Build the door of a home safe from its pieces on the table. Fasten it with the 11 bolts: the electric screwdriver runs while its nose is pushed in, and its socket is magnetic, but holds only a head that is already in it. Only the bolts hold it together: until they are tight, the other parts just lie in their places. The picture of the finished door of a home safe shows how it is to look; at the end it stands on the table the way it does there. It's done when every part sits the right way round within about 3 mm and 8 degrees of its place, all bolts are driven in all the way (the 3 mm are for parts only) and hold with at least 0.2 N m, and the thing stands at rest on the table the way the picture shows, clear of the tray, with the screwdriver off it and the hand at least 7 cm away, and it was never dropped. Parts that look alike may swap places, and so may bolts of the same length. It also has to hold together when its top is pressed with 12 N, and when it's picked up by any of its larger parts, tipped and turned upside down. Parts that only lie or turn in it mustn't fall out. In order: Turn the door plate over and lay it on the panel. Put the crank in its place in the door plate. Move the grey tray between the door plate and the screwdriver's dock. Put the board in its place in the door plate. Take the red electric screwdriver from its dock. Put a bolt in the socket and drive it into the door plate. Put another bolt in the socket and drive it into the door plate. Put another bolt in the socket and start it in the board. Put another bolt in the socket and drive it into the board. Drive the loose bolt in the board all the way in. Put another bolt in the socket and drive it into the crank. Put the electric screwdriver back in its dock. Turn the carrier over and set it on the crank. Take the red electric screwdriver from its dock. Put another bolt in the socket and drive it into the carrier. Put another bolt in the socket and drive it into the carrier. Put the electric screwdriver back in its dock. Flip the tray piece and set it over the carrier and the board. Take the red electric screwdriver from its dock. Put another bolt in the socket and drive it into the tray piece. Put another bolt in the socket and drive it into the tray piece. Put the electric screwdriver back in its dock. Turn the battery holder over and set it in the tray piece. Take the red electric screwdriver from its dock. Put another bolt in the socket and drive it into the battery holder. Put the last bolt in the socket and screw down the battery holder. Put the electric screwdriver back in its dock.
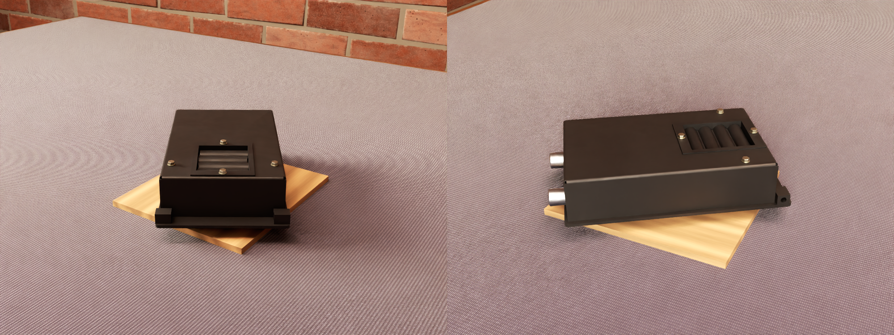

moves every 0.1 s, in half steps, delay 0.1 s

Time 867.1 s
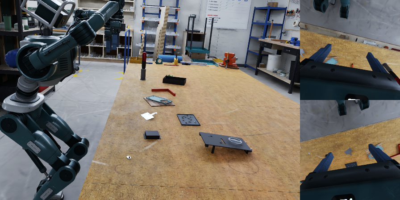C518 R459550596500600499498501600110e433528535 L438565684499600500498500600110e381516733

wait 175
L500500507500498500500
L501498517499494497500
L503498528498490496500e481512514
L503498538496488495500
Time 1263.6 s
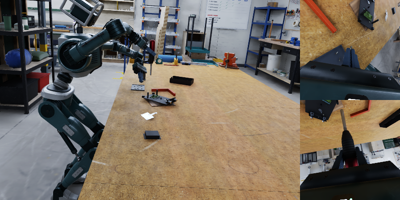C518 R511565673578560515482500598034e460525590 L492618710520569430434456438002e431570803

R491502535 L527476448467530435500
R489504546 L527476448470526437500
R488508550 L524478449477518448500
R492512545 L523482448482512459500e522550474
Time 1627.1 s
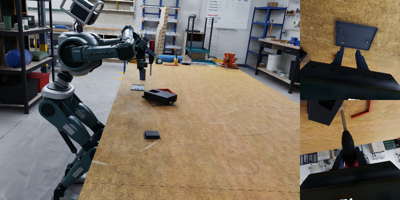C518 R511566672577562514482501598034e472551592 L491618724512599496509503600031e448560792

L492538466493534457500
L493536474495524468500
L496532485499514480500
L497522493499506490500
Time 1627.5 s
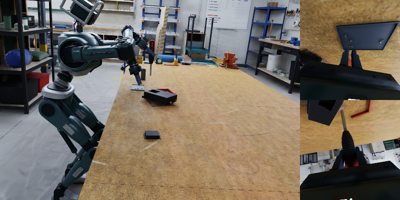C518 R511566672577562514482501598034e472551592 L490626718539591486533501595010e443566796

L499516497
hold
hold
hold
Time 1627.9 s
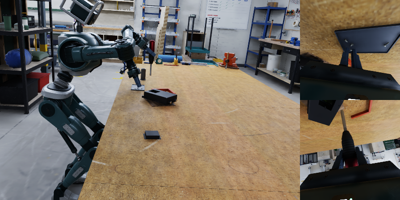C518 R511566672577562514482501598034e472551592 L489629717542589484535500594010e443568796

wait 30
L498502499500504500500
L498506499500508500500
L499510502499508502500
L499510502
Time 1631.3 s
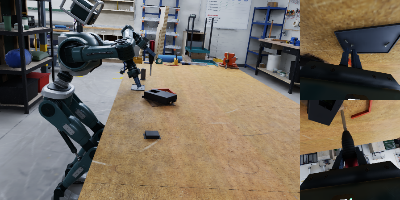C518 R511566672577562514482501598034e472551592 L489630716542589483538500593010e443568796

L497510501500502500500
L498510499
L500508500
L502508501
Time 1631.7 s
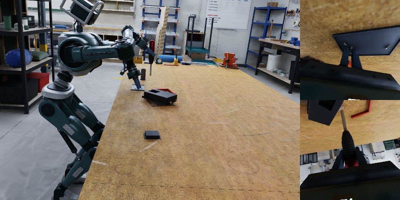C518 R511566672577562514482501598034e472551592 L489632717541589482540500592010e442569796

hold
L500500500
hold
hold
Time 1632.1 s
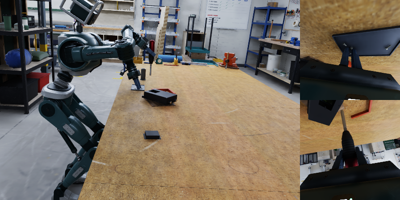C518 R511566672577562514482501598034e472551592 L489632717541589482540500592010e442569796

hold
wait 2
L500500500500500500490
hold
hold
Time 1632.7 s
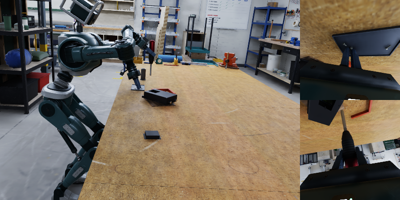C518 R511566672577562514482501598034e472551592 L489632717541589482540500592003e442569796

hold
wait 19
L500498500
L500492500
L503484499497498501500
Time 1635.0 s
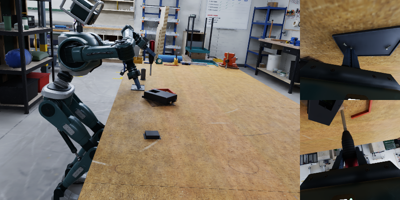C518 R511566672577562514482501598034e472551592 L489632717541589482540500592002e442569796

L503474495491488503500
L506468492481478507500
L507470486470464513500
L511474481459452518500
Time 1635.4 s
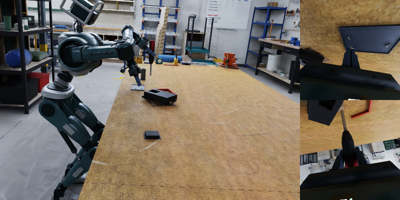C518 R511566672577562514482501598034e472551592 L490626715540589477528511595002e441568797

L513476477453444524500
L514478476450440529500
L514482476450440532500
L513484477452444533500
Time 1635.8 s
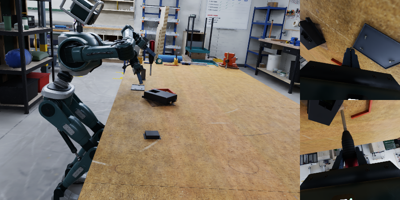C518 R511566672577562514482501598034e472551592 L493621710536586462482546587002e440569798

L513484477454444537500e497504501
L513482477453442541500
R499498504 L514480476453442546500
R497500512 L514482476453446548500
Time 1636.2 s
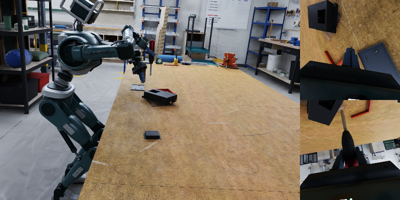C518 R511566672577562514482501598034e472550592 L496617704530578446430557543002e439572798

R496498524 L514482476456450548500
R494500534 L513482477461452548500
R490502544 L513480477461454551500
R488504550501498503500 L512482474462456554500
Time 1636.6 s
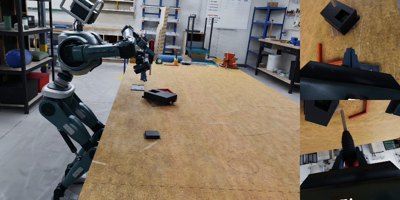C518 R510566678577562514482501598034e473549596 L499613700526571434407536502002e440574797

R491508542 L512482467467464546500e518502488
R494512530500500500500 L513486463477474535500
R496512517 L513488463487484520500
R497512508 L510492466494492508500
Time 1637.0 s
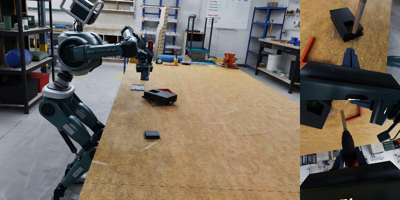C518 R508568686577563514482501598034e475549605 L501610692522563425403502474002e444575794

R498512503 L508494474499498502500
R499508502 L507496483
L503498492
hold
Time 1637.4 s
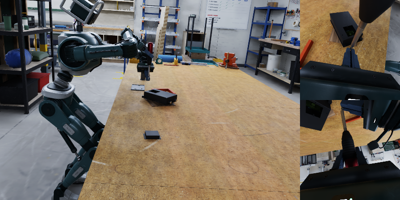C518 R508571687577563514482501598034e476550606 L503609687522562425404500472002e449575790

hold
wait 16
R500500500
R499504502
R499506502
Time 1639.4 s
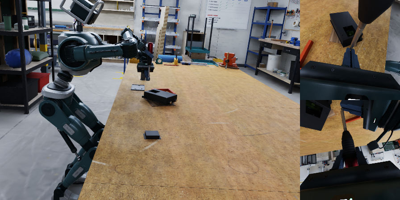C518 R508571687577563514482501598034e476550606 L503609687522562425404500472002e448575790

R498506499
R498506499
R498504499
R499504502
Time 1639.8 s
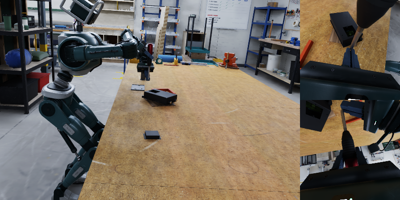C518 R508573687577563514482501598034e476551606 L503609687522562425404500472002e448575790

R500504500
R500504500
hold
hold
hold
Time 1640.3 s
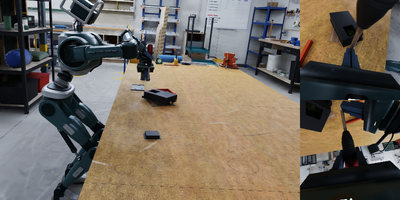C518 R508573687577563514482501598034e476551606 L503609687522563425404500472002e449575790

hold
R500502500
R500504500
R500508500
R500510500
R500510500 L500494500
R501512498
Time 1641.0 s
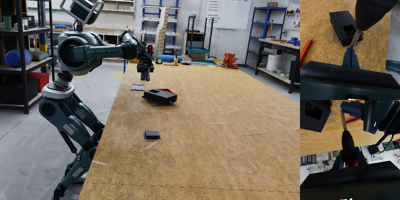C518 R508574687577562514482500598034e476552606 L503610687522563425404500472001e449575790

hold
hold
R499504502 L500496500
R499502502
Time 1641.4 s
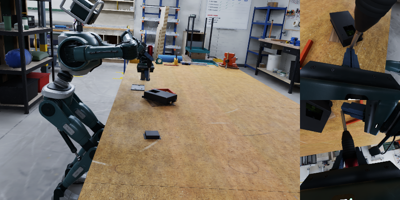C518 R508575687577562514482501598034e476552605 L503609687522563425404500472001e449575790

hold
R497502501
R497502501
hold
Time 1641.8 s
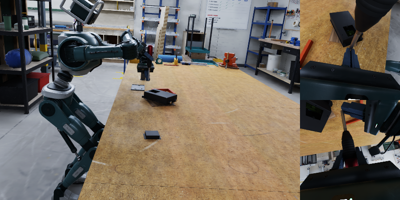C518 R508575687577562514482501598034e476552605 L503609687522563425404500472002e449575790

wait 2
L500498500500500500514
R499502502 L500498500500500500510
R499500502
hold
